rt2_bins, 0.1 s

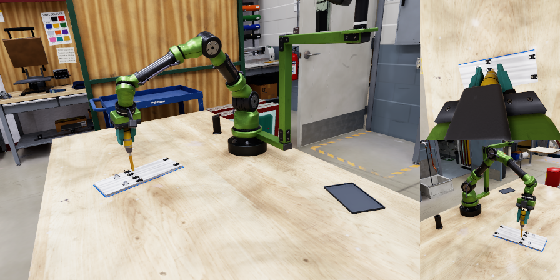R 497 -40 147, 9 -40 -91, -97 -23 0, 33. Camera 621 1013 473, -38 -86 -33, -90 43 -8

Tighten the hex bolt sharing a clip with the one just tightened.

0 129 128 127 128 128 128 255
